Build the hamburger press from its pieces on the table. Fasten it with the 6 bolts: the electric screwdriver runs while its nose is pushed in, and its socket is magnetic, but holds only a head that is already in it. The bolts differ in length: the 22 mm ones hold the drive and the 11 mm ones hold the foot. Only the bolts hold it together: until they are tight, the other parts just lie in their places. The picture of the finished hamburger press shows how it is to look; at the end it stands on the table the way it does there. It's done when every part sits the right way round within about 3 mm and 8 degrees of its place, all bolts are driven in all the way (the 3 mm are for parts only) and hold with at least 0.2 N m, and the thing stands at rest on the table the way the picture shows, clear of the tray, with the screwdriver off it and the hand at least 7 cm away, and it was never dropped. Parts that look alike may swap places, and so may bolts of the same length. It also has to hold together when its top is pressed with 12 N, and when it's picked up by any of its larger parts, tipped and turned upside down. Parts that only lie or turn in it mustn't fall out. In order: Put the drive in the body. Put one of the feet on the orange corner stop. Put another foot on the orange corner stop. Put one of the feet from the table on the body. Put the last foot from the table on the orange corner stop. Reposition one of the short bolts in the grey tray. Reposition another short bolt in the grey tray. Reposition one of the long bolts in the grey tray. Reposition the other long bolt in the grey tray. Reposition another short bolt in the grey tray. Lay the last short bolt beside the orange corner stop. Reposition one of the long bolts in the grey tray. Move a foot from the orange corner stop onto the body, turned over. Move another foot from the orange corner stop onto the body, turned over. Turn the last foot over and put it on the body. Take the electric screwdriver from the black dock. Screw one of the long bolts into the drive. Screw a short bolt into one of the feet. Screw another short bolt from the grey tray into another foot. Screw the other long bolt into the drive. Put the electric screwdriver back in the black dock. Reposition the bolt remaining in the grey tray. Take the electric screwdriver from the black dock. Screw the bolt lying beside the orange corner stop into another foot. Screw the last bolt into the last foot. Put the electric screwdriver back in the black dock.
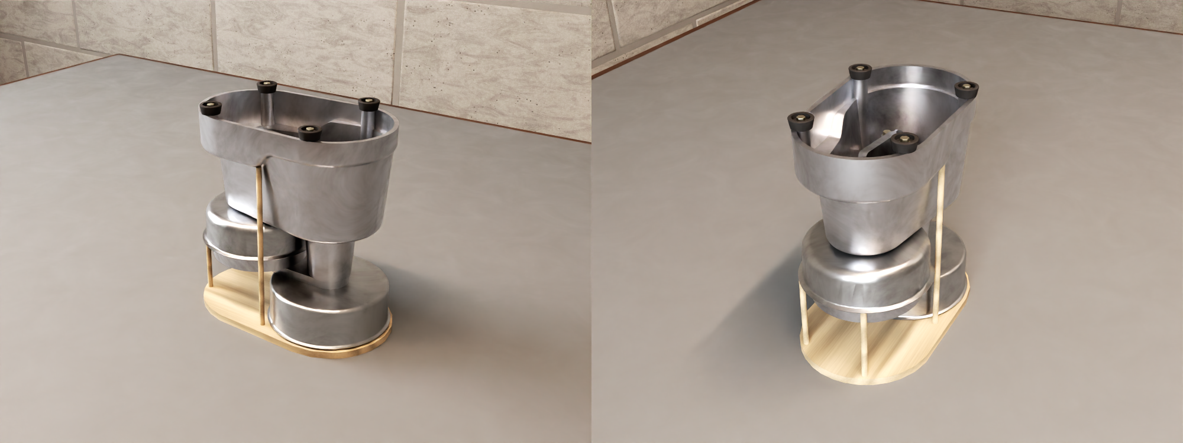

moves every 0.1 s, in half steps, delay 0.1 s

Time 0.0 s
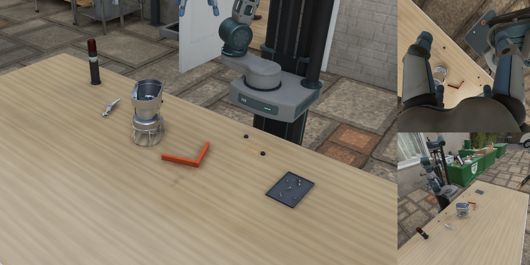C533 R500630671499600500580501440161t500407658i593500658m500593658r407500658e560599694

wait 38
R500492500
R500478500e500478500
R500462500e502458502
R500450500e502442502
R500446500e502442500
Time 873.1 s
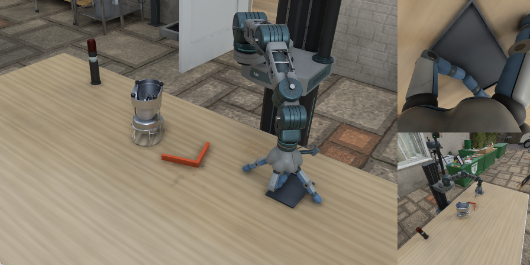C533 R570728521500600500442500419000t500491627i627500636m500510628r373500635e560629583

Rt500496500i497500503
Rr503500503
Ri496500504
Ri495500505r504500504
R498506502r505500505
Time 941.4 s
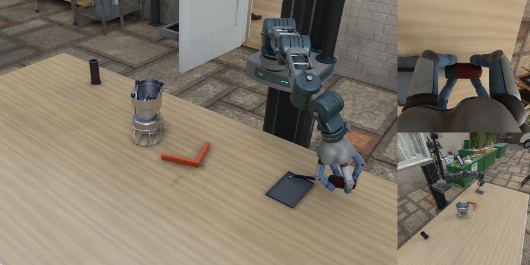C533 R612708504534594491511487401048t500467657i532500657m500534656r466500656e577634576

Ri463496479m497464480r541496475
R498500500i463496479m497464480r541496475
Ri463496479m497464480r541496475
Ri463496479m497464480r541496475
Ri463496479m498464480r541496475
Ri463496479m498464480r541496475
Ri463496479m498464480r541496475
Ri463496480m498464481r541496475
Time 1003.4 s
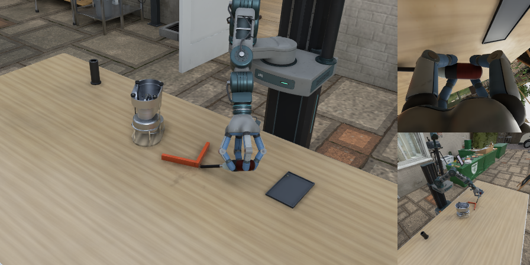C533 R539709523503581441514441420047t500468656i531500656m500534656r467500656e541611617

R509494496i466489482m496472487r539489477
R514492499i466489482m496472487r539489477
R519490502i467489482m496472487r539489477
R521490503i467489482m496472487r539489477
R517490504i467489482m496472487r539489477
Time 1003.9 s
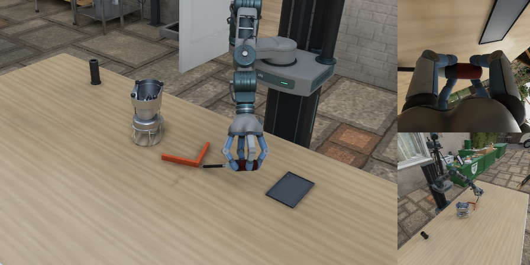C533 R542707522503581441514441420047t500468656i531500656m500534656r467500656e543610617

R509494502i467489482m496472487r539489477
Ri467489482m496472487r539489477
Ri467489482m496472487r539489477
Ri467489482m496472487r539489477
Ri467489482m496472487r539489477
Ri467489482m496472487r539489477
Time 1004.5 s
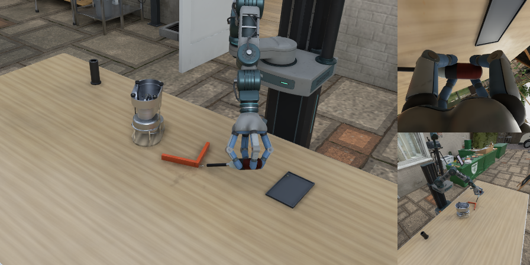C533 R544707522503581441514441420047t500468656i531500656m500534655r467500656e544609617

Ri467489482m496472487r539489477
Ri467489482m496472487r539489477
Ri467489482m496472487r539489477
Ri467489482m496472487r539489477
Ri467489482m496472487r539489477
Ri467489482m496472486r539490476
Ri467489482m496472486r539490476
Ri467489482m496472487r539490477
Ri467489482m496472487r539490477
Ri467489482m496472487r539490477
Ri467489482m496472487r539490477
Ri467489482m496472487r539490477
Ri467489482m496472487r539490477
Ri467489482m496472487r539490477
Ri467489482m496472487r539490477
Ri467489482m496472487r539490477
Ri467489482m496472487r539490477
Ri467489482m496472487r539490477
Ri467489482m496472487r539490477
Ri467489482m496472487r539490477
Ri467489482m496472486r539490476
Ri467489482m496472486r539490476
Ri467489482m496472487r539490477
Ri467489482m496472487r539490477
Ri467489482m496472487r539490477
Ri467489482m496472486r539490476
Ri467489482m496472486r539490476
Ri467489483m496472487r539490477
Ri467489482m496472487r539490477
Ri467489482m496472487r539490477
Ri467489483m496472487r539490477
Ri467489483m496472487r539490477
Ri467489483m496472487r539490477
Ri467489483m496472487r539490477
Ri467489483m496472487r539490477
Ri467489483m496472487r539490477
Ri467489483m496472487r539490477
Ri467489483m496472487r539490477
Ri467489483m496472487r539490477
Ri467489483m496472487r539490477
Ri467489483m496472487r539490477
Ri467489483m496472487r539490477
Ri467489483m496472487r539490477
Ri467489483m496472487r539490477
Ri467489483m496472487r539490477
Ri467489483m496472487r539490477
Ri467489483m496472487r539490477
Ri467489483m496472487r539490477
Ri467489483m496472487r539490477
Ri467489483m496472487r539490477
Ri467489483m496472487r539490477
Ri467489483m496472487r539490477
Ri467489483m496472487r539490477
Ri467489483m496472487r539490477
Ri467489483m496472487r539490477
Ri467489483m496472487r539490477
Ri467489483m496472487r539490477
Ri467489483m496472487r539490477
Ri467489483m496472487r539490477
Ri467489483m496472487r539490477
Ri467489483m496472487r539490477
Ri467489483m496472487r539490477
Ri467489483m496472487r539490477
Ri467489483m496472487r539490477
Ri467489483m496472487r539490477
R500494502i467489483m496472487r539490477
R498482502i467489483m496472487r539490477
R495466505i467489483m496472487r539490477
R484446512497504497500i467489483m496472487r539490477
R472432521493512495500i467489483m496472487r539490477
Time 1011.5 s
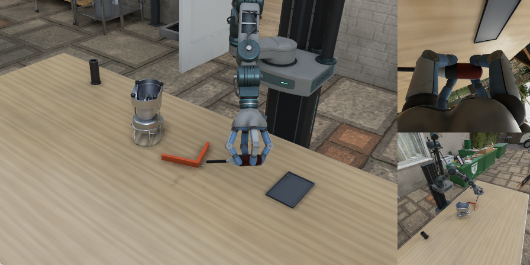C533 R543702523503581441513441420047t500468656i531500656m500534655r467500656e544608619

R458424532486520493500i467489483m496472487r539490477
R449422538481528490500i467489483m496472487r539490477
R440424544479532488500i467489483m496472487r539490477
R437428547476536487500i467489483m496472487r539490477
R437430547472538486500i467489483m496472487r539490477
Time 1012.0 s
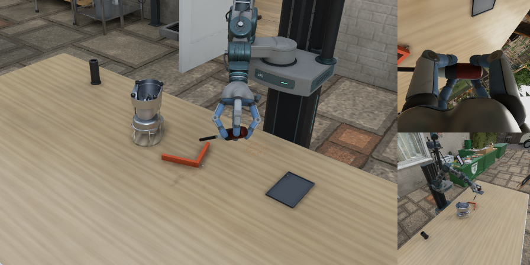C533 R530682532495571429490429430047t500468656i531500656m500534655r467500656e541597635

R437428547470538484500i467489483m496472487r539490477e499476576
R435432548468540485500i467489483m496472487r539490477
R431436549466540485500i467489483m495472487r539490477
R433436546464538486500i467489483m495472487r539490477
R435438546464538486500i467489483m495472487r539490477
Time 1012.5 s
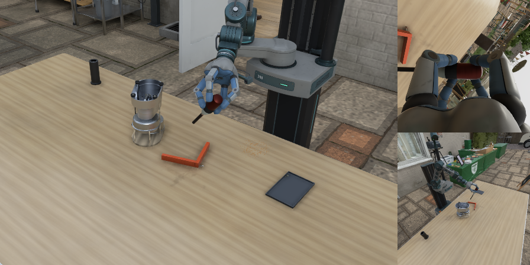C533 R513664544475549416459417463047t500468656i531500656m500534655r467500656e541590654

R436438545462536486500i467489483m495472487r539490477
R439436547462534486500i468489483m495472487r539490477
R435438548462532488500i468489483m495472487r539490477
R433440548463530492500i468489483m495472487r539490477
R433442548464528494500i468489483m495472487r539490477
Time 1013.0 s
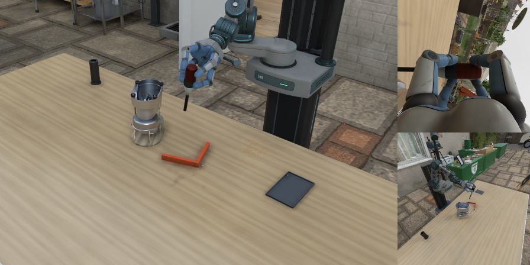C533 R495647557454524415444418507047t500468656i531500656m500534655r467500656e543587664

R430444551466524493500i468489483m495472487r539490477e503504522
R430446551470520495500i468489483m495472487r539490477
R427448558475518498500i468489483m495472487r539490477
R428460551481512498500i468489483m495472487r539490477
R431472549487506499500i468489483m495472487r539490477
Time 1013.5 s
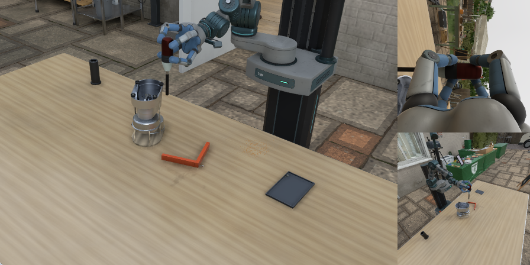C533 R477633570439504421444427540047t500468656i531500656m500534655r467500656e542587670

R450498540494502499500i468489483m495472487r539490477
R471524525i468489483m495472487r539490477
R490534509i468489483m495472487r539490477
R497528505i468489483m495472487r539490477
R498514502i468489483m495472487r539490477
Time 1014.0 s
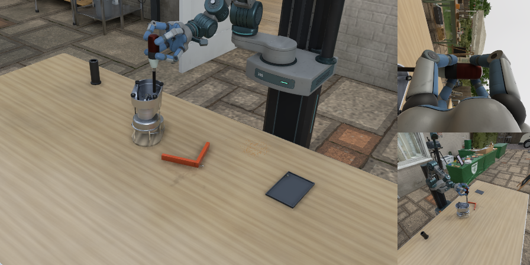C533 R467636577437501422445429544047t500468656i531500656m500534655r467500656e538587674

Ri468489483m495472487r539490477
Ri468489483m495472487r539490477
Ri468489483m495472487r539490477
Ri468489483m495472487r539490477
Rt499524489i468489483m495472487r539490477
Rt499524489i468489483m495472487r539490477
Rt499524489i468489483m495472487r539490477
Rt499524489i468489483m495472487r539490477
Rt499524489i468489483m495472487r539490477
Rt499524489i468489483m495472487r539490477
Rt499524489i468489483m495472487r539490477
R502500500t499524489i468489483m495472487r539490477
R502504500t499524489i468489483m495472487r539490477
R502506502t499524489i468489483m495472487r539490477
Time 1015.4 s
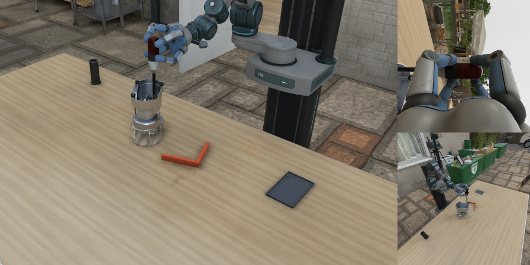C533 R467637578437501422445429544047t500468656i531500656m500534655r467500656e537588673

R500504502t499524489i468489483m495472487r539490477
R500502502t499524489i468489483m495472487r539490477
Rt499524489i468489483m495472487r539490477
Rt499524489i468489483m495472487r539490477
Rt499524489i468489483m495472487r539490477
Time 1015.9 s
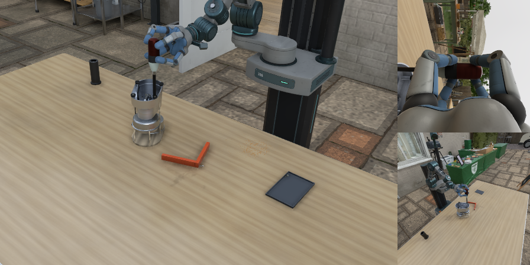C533 R467638578437501422445429544047t500468656i531500656m500534655r467500656e537589672

Rt499524489i468489483m495472487r539490477
Rt499524489i468489483m495472487r539490477
Rt499524489i468489483m495472487r539490477
Rt499524489i468489483m495472487r539490477
Rt499524489i468489483m495472487r539490477
Rt499524489i468489483m495472487r539490477
Rt499524489i468489483m495472487r539490477
Rt499524489i468489483m495472487r539490477
Rt499524489i468489483m495472487r539490477
Rt499524489i468489484m495472487r539490477
Rt499524489i468489484m495472487r539490477
Rt499524489i468489483m495472487r539490476
Rt499524489i468489483m495472487r539490477
Rt499524489i468489484m495472487r539490477
R502498502t499524489i468489484m495472487r539490477
Rt499524489i468489484m495472487r539490477
Rt499524489i468489483m495472487r539490477
Rt499524489i468489483m495472487r539490477
Rt499524489i468489484m495472487r539490477
Rt499524489i468489484m495472487r539490477
Rt499524489i468489484m495472487r539490477
Rt499524489i468489483m495472487r539490477
Rt499524489i468489483m495472487r539490477
Rt499524489i468489484m495472487r539490477
Rt499524489i468489484m495472487r539490477
Rt499524489i468489484m495472487r539490477
Rt499524489i468489484m495472487r539490477
Rt499524489i468489483m495472487r539490477
Rt499524489i468489483m495472487r539490477
Rt499524489i468489484m495472487r539490477
Rt499524489i468489484m495472487r539490477
Rt499524489i468489484m495472487r539490477
Rt499524489i468489484m495472487r539490477
Rt499524489i468489484m495472487r539490477
Rt499524489i468489484m495472487r539490477
Rt499524489i468489483m495472487r539490477
Rt499524489i468489483m495472487r539490477
Rt499524489i468489484m495472487r539490477
Rt499524489i468489484m495472487r539490477
Rt499524489i468489484m495472487r539490477
Rt499524489i468489484m495472487r539490477
Rt499524489i468489484m495472487r539490477
Rt499524489i468489484m495472487r539490477
Rt499524489i468489484m495472487r539490477
Rt499524489i468489484m495472487r539490477
Rt499524489i468489484m495472487r539490477
Rt499524489i468489484m495472487r539490477
Rt499524489i468489484m495472487r539490477
Rt499524489i468489484m495472487r539490477
Rt499524489i468489484m495472487r539490477
Rt499524489i468489484m495472487r539490477
Rt499524489i468489484m494472487r539490477
Rt499524489i468489484m494472487r539490477
Rt499524489i468489484m494472487r539490477
Rt499524489i468489484m494472487r539490477
Rt499524489i468489484m494472487r539490477
Rt499524489i468489484m494472487r539490477
Rt499524489i468489484m494472487r539490477
Rt499524489i468489483m494472487r539490477
Rt499524489i468489483m494472487r539490477
Rt499524489i468489484m494472487r539490477
Rt499524489i469489484m494472487r539490477
Rt499524489i468489484m494472487r539490477
R500500500t499524489i468489484m494472487r539490477
R500504500t499524489i468489484m494472487r539490477
R500506500t499524489i469489484m494472487r539490477
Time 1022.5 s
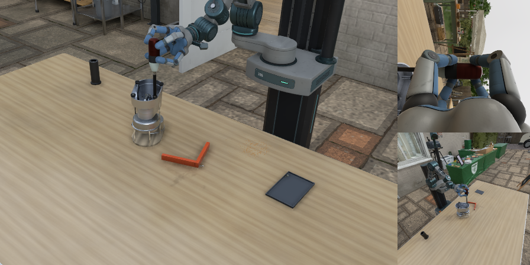C533 R467638578437501422445429544047t500468656i531500656m500534655r467500656e537589672

R502506500t499524489i469489484m494472487r539490477
Rt499524489i468489483m494472487r539490477
Rt499524489i468489483m494472487r539490477
Rt499524489i468489484m494472487r539490477
Rt499524489i468489484m494472487r539490477
Rt499524489i468489484m494472487r539490477
Rt499524489i468489483m494472487r539490477
Rt499524489i468489483m494472487r539490477
Rt499524489i468489483m494472487r539490477
Rt499524489i468489484m494472487r539490477
Rt499524489i468489484m494472487r539490477
Rt499524489i468489483m494472487r539490477
Rt499524489i468489483m494472487r539490477
Rt499524489i468489483m494472487r539490477
Rt499524489i469489484m494472487r539490477
Rt499524489i469489484m494472487r539490477
Rt499524489i468489483m494472487r539490477
Rt499524489i468489483m494472487r539490477
R500506500t499524489i469489483m494472487r539490477
R500510500t499524489i469489484m494472487r539490477
R498510500t499524489i469489484m494472487r539490477
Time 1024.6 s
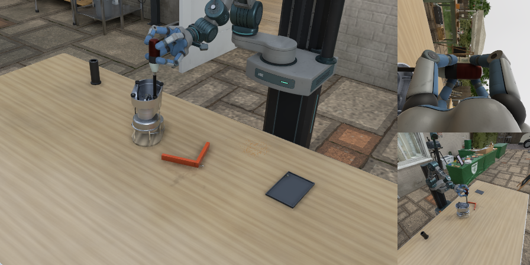C533 R468639578437501422445429544047t500468656i531500656m500534655r467500656e537589671

Rt499524489i468489483m494472487r539490477
R500508500t499524489i468489483m494472487r539490477
Rt499524489i469489484m494472487r539490477
Rt499524489i469489483m494472487r539490477
Rt499524489i469489483m494472487r539490477
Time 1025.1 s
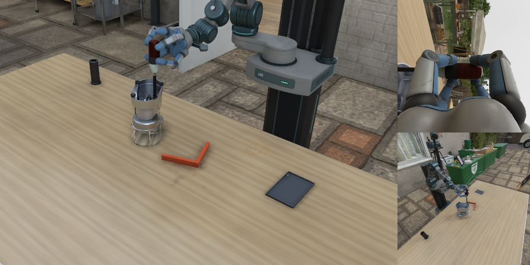C533 R468640578437501422445429544047t500468656i531500656m500534655r467500656e537589671

Rt499524489i469489484m494472487r539490477
Rt499524489i469489484m494472487r539490477
Rt499524489i469489484m494472487r539490477
Rt499524489i469489484m494472487r539490477
R500508500t499524489i469489484m494472487r539490477
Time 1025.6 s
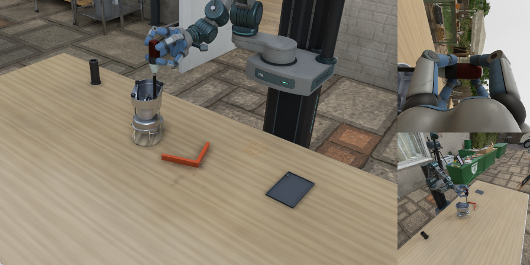C533 R468640578437500422445429544047t500468656i531500656m500534655r467500656e537589671

Rt499524489i469489484m494472487r539490477
Rt499524489i469489484m494472487r539490477
R498508500t499524489i469489483m494472486r539490476
Rt499523490i469489484m494472487r540490477
Ri469489484m494472487r539490477
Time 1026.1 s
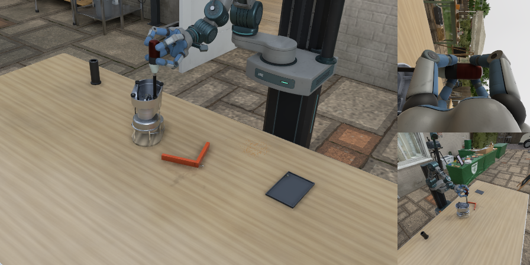C533 R468640578438500422445429544047t500469656i531500656m500534656r467500656e536589671

R500510500i469489484m494472487r539490477
Ri469489484m494472487r539490477
R500510500i469489484m494472487r539490477
Ri469489484m494472487r539490477
R500512502i469489484m494472487r539490477
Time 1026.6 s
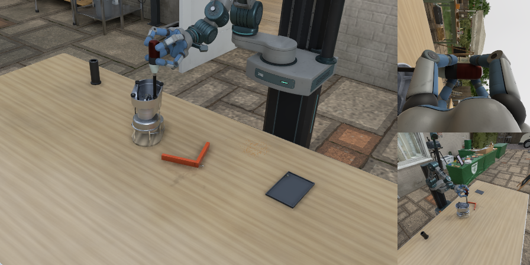C533 R467640578437500422445429544047t500468656i531500656m500534656r467500656e536590671

Ri469489484m494472487r539490477
R500512500i469489484m494472487r539490477
R500500500i469489484m494472487r539490477
Ri469489484m494472487r539490477
Ri469489484m494472487r539490477
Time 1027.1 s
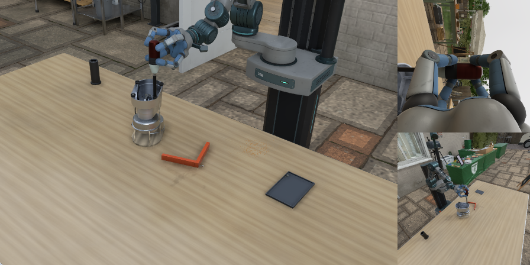C533 R468640578437500422445429544047t500468656i531500656m500534656r467500656e537589671

R500506500500500500500i469489484m494472487r539490477
Ri469489484m494472487r539490477
R500504500i469489484m494472487r539490477
Ri469489484m494472487r539490477
Ri469489484m494472487r539490477
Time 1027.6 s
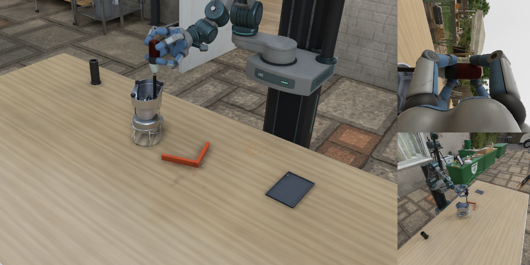C533 R468639578437500422445429544047t500468656i531500656m500534656r467500656e537589671

Ri469489484m494472487r539490477
Ri469489484m494472487r539490477
R500502500i469489484m494472487r539490477
R500498500i469489484m494472487r539490477
R500494500t499524489i469489484m494472486r539490476
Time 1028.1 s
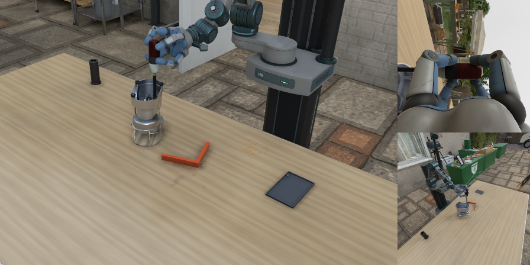C533 R468639578437500422445429544047t500468656i531500656m500534656r467500656e537589671

R500486500t499524489i469489484m494472486r539490476
R500478500t499524489i469489484m494472486r539490476
R500470502t499524489i469489484m494472486r539490476
R500478502i469489484m494472487r539490477
R500482500i469489484m494472487r539490477
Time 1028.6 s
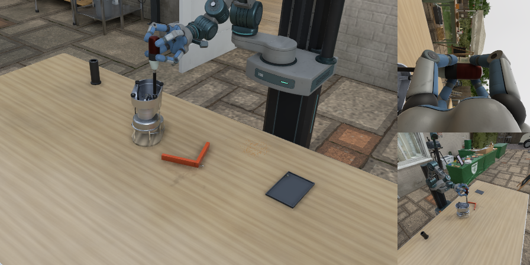C533 R468636578437500422445429544047t500468656i531500656m500534655r467500656e538588673

R500486500i469489484m494472487r539490477
Rt499524489i469489484m494472486r539490476
Rt499524489i469489484m494472486r539490476
Rt499524489i469489484m494472486r539490476
Rt499524489i469489484m494472486r539490476
Rt499524489i469489484m494472486r539490476
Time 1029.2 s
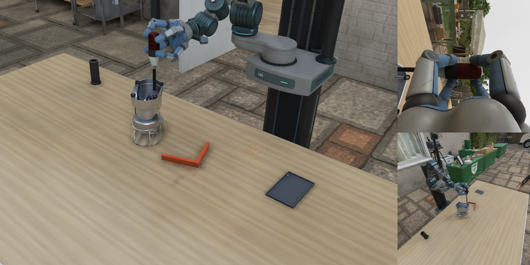C533 R467633578437500422445429544047t500468656i531500656m500534655r467500656e538587675

Rt499524489i469489484m494472486r539490476
Rt499524489i469489484m494472486r539490476
Rt499524489i469489484m494472486r539490476
Rt499524489i469489484m494472486r539490476
Rt499524489i469489484m493472486r539490476
Rt499524489i470489484m493472486r539490476
Rt499524489i470489484m493472486r539490476
Rt499524489i470489484m493472486r539490476
Rt499524489i470489484m493472486r539490476
Rt499524489i470489484m493472486r539490476
Rt499524489i470489484m493472486r539490476
Rt499524489i470489484m493472486r539490476
Rt499524489i470489484m493472486r539490476
Rt499524489i470489484m493472486r539490476
Rt499524489i470489484m493472486r539490476
Rt499524489i470489484m493472486r539490476
Rt499524489i470489484m493472486r539490476
Rt499524489i470489484m493472486r539490476
Rt499524489i470489484m493472486r539490476
Rt499524489i470489484m493472486r539490476
Rt499524489i470489484m493472486r539490476
Rt499524489i470489484m493472486r539490476
Rt499524490i470489485m493472487r539490477
Rt499524490i470489485m493472487r539490477
Rt499524489i470489484m493472486r539490476
Rt499524489i470489484m493472486r539490476
Rt499524489i470489484m493472486r539490476
Rt499524489i470489484m493472486r539490476
Rt499524489i470489484m493472486r539490476
Rt499524489i470489484m493472487r539490477
Rt499524489i470489484m493472487r539490477
Rt499524489i470489484m493472486r539490476
Rt499524489i470489484m493472486r539490476
Rt499524489i470489484m493472486r539490476
Rt499524489i470489484m493472487r539490477
Rt499524489i470489484m493472487r539490477
Rt499524489i470489484m493472486r539490476
Rt499524489i470489484m493472486r539490476
Rt499524489i470489484m493472486r539490476
Rt499524489i470489484m493472487r539490477
Rt499524489i470489484m493472487r539490477
Rt499524489i470489484m493472486r539490476
Rt499524489i470489484m493472486r539490476
Rt499524489i470489485m493472487r539490477
Rt499524489i470489484m493472487r539490477
Rt499524489i470489484m493472487r539490477
Rt499524489i470489484m493472486r539490476
Rt499524489i470489485m493472487r539490477
Rt499524489i470489485m493472487r539490477
Rt499524489i470489485m493472487r539490477
Rt499524489i470489485m493472487r539490477
Rt499524489i470489485m493472487r539490477
Rt499524489i470489485m493472487r539490477
Rt499524489i470489485m493472487r539490477
Rt499524489i470489485m493472487r539490477
Rt499524489i470489485m493472487r539490477
Rt499524489i470489485m493472487r539490477
Rt499524489i470489485m493472487r539490477
Rt499524489i470489485m493472487r539490477
Rt499524489i470489485m493472487r539490477
Rt499524489i470489485m493472487r539490477
Rt499524489i470489485m493472487r539490477
Rt499524489i470489485m493472487r539490477
Rt499524489i470489485m493472487r539490477
R502496500t499524489i470489485m493472487r539490477
R505484497t499524489i470489485m493472487r539490477
R512474491502500500500t499524489i470489485m493472487r539490477
R536484477505498503500t499524489i470489485m493472487r539490477
R559502464510496506500t499524489i470489485m493472487r539490477
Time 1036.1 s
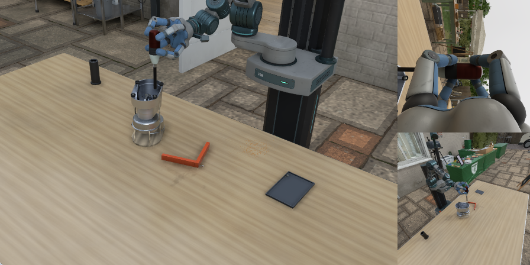C533 R468631577437501422445429544047t500468656i531500656m500534655r467500656e539586675

R578526454518492508500t499524489i470489485m493472487r539490477
R582542453523488511500t499524489i470489485m493472487r539490477
R580552455526484515500t499524489i470489485m493472487r539490477
R576556456529480518500t499524489i470489485m493472487r539490477
R574556456532478522500t499524489i470489485m493472487r539490477
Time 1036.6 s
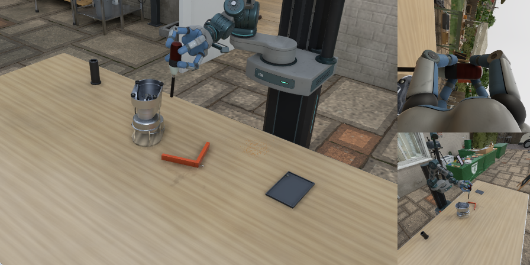C533 R487638566444509418449418526047t500468656i531500656m500534655r467500656e544586669

R572558457534474523500t499524489i470489485m493472487r539490477
R574562454534472523500t499524489i470489485m493472487r539490477
R574564456534472525500t499524489i470489485m493472487r539490477
R577566458533470527500t499524489i470489485m493472487r539490477
R575566460533468529500t499524489i470488485m493472487r539490477e504516462
